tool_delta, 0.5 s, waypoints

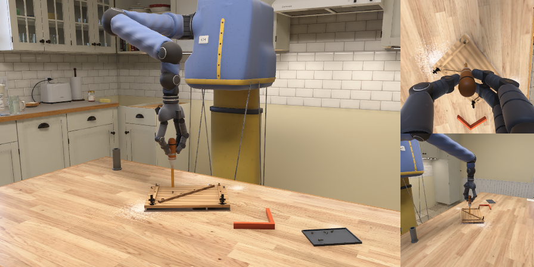R -108 320 1362, 2 100 2, 71 -3 70, 19, tips 0 -25 175, 15 18 177, -15 14 176. Base. Camera 523, 0 19 98, 100 0 0

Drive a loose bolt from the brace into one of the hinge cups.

R500500488500500500485t500520492i500481492m500487495 B500500500
